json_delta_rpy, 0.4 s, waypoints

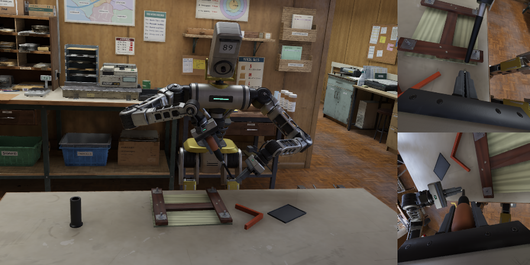R 369 -62 1005, 1 54 -84, 1 -84 -54, 34. L 372 54 862, -2 -68 -73, -100 3 0, 2. Base. Camera 1874 -374 1515, -95 15 -28, 14 99 6

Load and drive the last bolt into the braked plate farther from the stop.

{"right": {"position": {"x": 1.9, "y": 17.3, "z": 2.3}, "rotation": {"roll": 2.5, "pitch": 0.1, "yaw": 0.0}, "grip": 0.22}, "left": {"position": {"x": -5.9, "y": 16.0, "z": 2.1}, "rotation": {"roll": 0.1, "pitch": 0.2, "yaw": -0.2}, "grip": 0.00}}
